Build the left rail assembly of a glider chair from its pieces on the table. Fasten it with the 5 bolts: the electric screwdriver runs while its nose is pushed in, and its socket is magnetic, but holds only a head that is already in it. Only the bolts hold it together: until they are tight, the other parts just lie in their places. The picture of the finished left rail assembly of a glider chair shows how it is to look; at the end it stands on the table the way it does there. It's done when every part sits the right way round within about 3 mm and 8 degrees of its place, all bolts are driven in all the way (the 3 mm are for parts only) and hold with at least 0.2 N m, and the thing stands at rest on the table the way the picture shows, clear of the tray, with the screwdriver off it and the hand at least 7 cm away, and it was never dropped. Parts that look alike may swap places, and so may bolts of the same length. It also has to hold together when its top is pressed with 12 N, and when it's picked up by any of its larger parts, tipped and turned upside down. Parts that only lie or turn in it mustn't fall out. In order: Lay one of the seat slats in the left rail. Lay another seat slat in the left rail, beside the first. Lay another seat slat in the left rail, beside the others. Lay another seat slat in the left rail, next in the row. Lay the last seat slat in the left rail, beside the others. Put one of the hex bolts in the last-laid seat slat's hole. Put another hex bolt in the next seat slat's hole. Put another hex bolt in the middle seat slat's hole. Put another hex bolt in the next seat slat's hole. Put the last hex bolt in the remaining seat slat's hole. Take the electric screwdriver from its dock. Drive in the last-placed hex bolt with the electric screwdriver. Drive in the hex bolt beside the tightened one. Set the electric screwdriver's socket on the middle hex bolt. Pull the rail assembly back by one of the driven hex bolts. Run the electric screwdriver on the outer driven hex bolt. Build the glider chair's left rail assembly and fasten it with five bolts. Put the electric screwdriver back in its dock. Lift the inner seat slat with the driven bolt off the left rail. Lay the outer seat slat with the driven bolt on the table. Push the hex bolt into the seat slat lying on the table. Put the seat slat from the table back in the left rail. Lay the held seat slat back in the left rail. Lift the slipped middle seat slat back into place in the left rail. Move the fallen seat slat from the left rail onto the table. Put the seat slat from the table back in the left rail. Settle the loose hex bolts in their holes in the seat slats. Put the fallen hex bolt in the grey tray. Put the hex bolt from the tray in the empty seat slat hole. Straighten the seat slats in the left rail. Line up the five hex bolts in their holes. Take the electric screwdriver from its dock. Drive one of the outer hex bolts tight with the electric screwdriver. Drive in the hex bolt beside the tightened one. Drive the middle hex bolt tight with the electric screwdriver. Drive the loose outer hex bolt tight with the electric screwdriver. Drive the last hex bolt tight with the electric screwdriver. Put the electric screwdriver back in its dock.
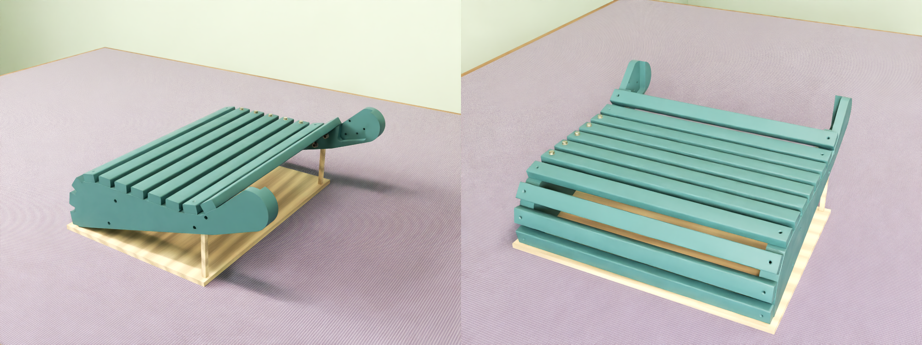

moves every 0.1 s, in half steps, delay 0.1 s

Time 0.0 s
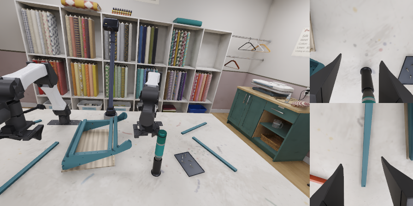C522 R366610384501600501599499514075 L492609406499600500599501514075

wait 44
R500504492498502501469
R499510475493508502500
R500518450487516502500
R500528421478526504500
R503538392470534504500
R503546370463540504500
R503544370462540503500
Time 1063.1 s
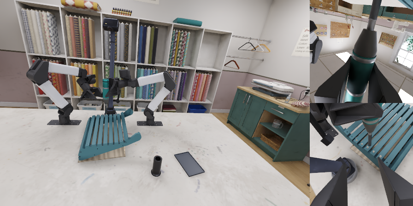C522 R410589480569562463457493410062 L422575460441507419581499441037

hold
hold
hold
hold
hold
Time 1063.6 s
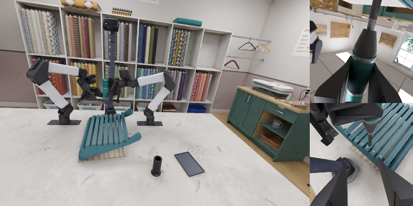C522 R410589480569562463457493410062 L422575460441507419581499441037

hold
hold
hold
hold
hold
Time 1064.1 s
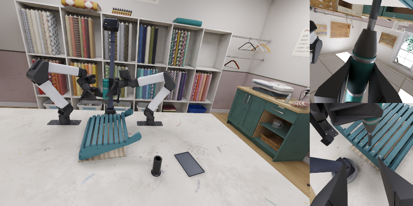C522 R410589480569562463457493410062 L422575460441507419581499441037

hold
hold
hold
hold
hold
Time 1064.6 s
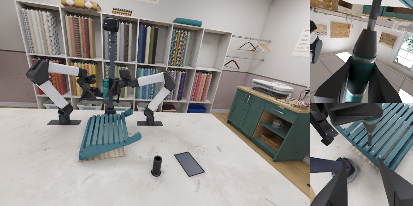C522 R410589480569562463457493410062 L422575460441507419581499441037

hold
hold
hold
hold
hold
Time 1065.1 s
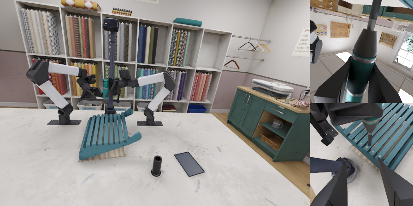C522 R410589480569562463457493410062 L422575460441507419581499441037

hold
hold
hold
hold
hold
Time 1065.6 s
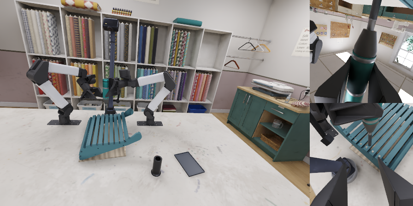C522 R410589480569562463457493410062 L422575460441507419581499441037

hold
hold
hold
hold
hold
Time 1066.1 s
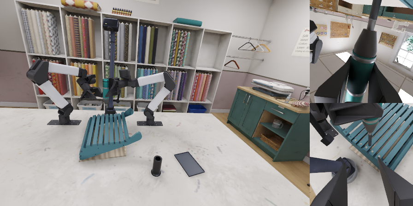C522 R410589480569562463457493410062 L422575460441507419581499441037

hold
hold
hold
hold
hold
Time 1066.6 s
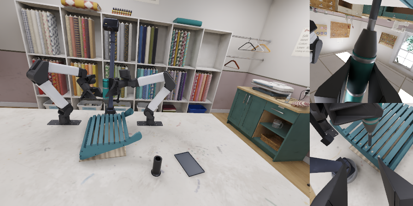C522 R410589480569562463457493410062 L422575460441507419581499441037

hold
hold
hold
hold
hold
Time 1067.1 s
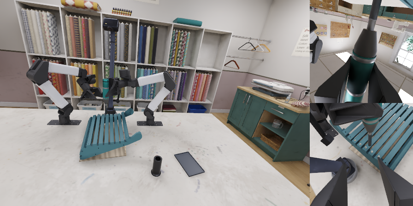C522 R410589480569562463457493410062 L422575460441507419581499441037

hold
hold
hold
hold
L500440500
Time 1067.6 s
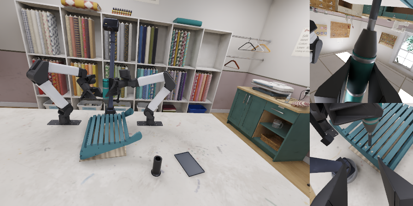C522 R410589480569562463457493410062 L422575460441507419581499441037

L498448506503496526500
L497454512502494521500
L497458516
L499456516
L503450509503492524500
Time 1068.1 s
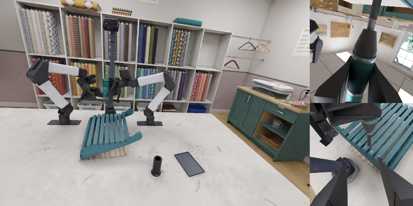C522 R410589480569562463457493410062 L422575461441507419581499441037

L507444504503492526500
L506442500504492528500
L507440498
hold
L502440499
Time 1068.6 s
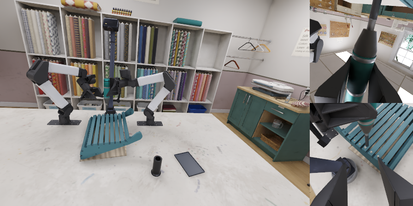C522 R410589480569562463457493410062 L423575462442506419581498442037

hold
hold
hold
hold
hold
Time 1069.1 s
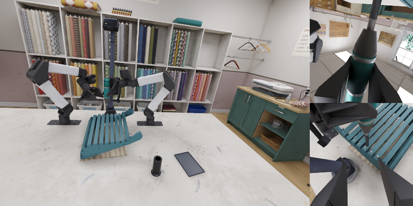C522 R410589480569562463457493410062 L423575462443506418582498442037

hold
hold
hold
hold
hold
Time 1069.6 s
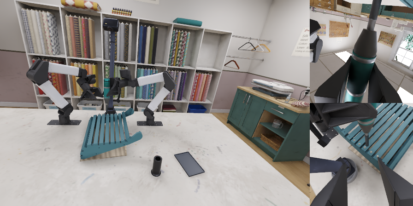C522 R410589480569562463457493410062 L423575462443506418582498442037

hold
hold
hold
hold
hold
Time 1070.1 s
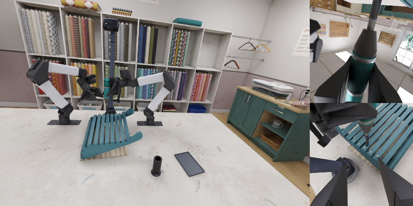C522 R410589480569562463457493410062 L423575462443506418582498442037

hold
hold
hold
hold
hold
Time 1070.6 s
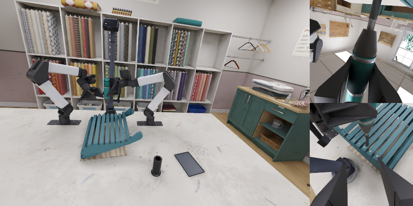C522 R410589480569562463457493410062 L423575462443506418582498442037

hold
hold
hold
hold
hold
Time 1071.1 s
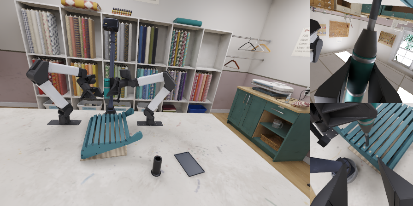C522 R410589480569562463457493410062 L423575462443506418582498442037

hold
hold
hold
hold
hold
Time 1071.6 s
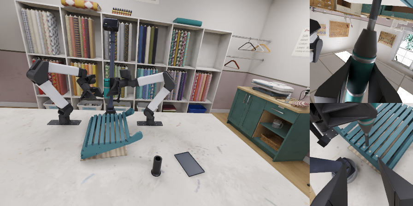C522 R410589480569562463457493410062 L423575462443506418582498442037

hold
hold
hold
hold
hold
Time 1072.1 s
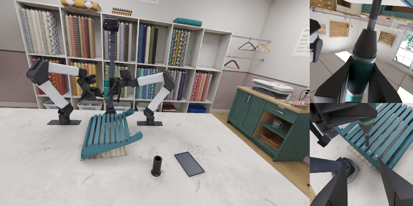C522 R410589480569562463457493410062 L423575462443506418582498442037

hold
hold
hold
hold
hold
